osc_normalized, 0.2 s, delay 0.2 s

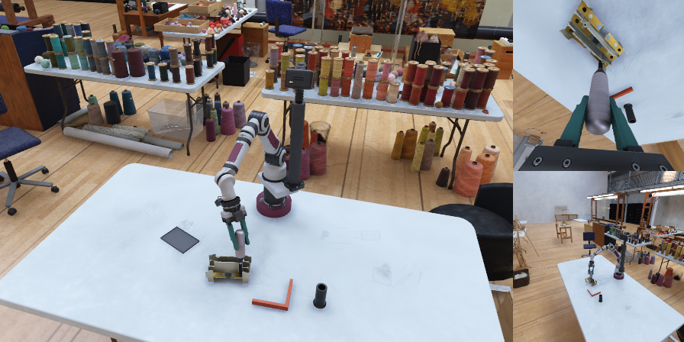R 342 342 201, -4 39 -92, -99 -12 0, 36. Camera 774 1251 1174, -40 -73 -55, -88 48 0

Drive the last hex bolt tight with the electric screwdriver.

[0.006, -0.002, -0.018, 0.000, 0.000, 0.000, 1.00]
